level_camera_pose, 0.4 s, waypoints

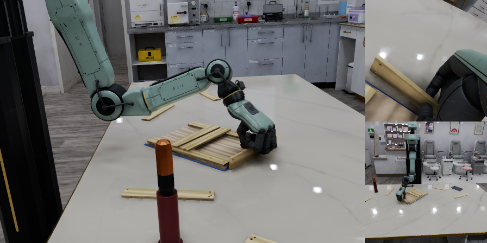R 194 436 975, -3 100 2, 74 4 -67, 0, tips 23 42 127, 25 64 129, 8 52 83, -13 49 74. Base. Camera 445, -2 32 95, 100 5 0
R549609494497600502574504433000t500500500i500500500m500500500r500500500 B500500500

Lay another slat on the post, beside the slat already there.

R550609492491599509574513433000t501505498i501494498m500500495r500501495
